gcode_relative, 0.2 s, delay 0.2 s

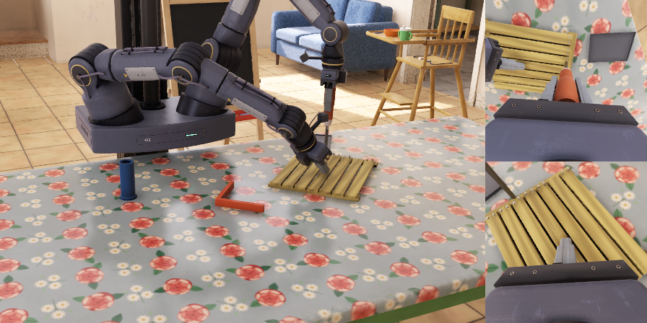R 443 376 791, -15 63 -76, 97 24 0, 0. L 308 466 939, -1 0 -100, -73 68 1, 34. Base. Camera 1851 -559 1446, -84 40 -36, 42 91 2

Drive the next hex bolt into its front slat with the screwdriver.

T2 G91 G1 X0.0 Y0.0 Z0.0 A0.0 B0.0 C0.0 S0.0
